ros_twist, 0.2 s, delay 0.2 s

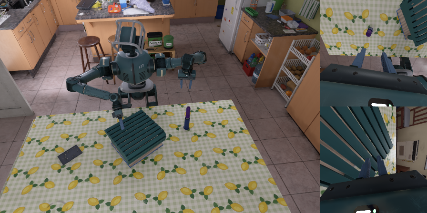R 548 -88 222, 67 18 -72, 71 10 69, 20. L 389 352 404, 0 0 -100, -18 -98 0, 46. Base. Camera 1468 93 1283, -72 6 -70, 9 100 -2

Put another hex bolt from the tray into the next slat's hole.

right_twist: {linear: {x: 0.019, y: -0.223, z: -0.008}, angular: {x: 0.74, y: 0.13, z: -1.11}}
right_gripper: {position: 0.020}
left_twist: {linear: {x: 0.000, y: 0.000, z: 0.000}, angular: {x: 0.00, y: 0.00, z: 0.00}}
left_gripper: {position: 0.046}
cmd_vel: {linear: {x: 0.000, y: 0.000}, angular: {z: 0.00}}
